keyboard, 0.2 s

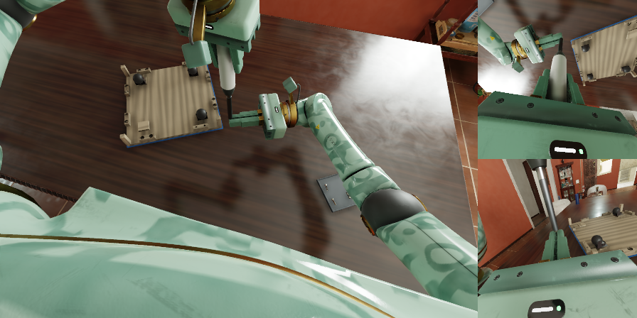R -13 427 315, -99 1 -13, -13 1 99, 3. L -20 258 320, 12 95 27, -93 1 37, 30. Base. Camera 1321, 0 90 44, 100 0 0

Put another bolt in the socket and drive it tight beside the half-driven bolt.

R> z3 L> a1 f1 s1 x30
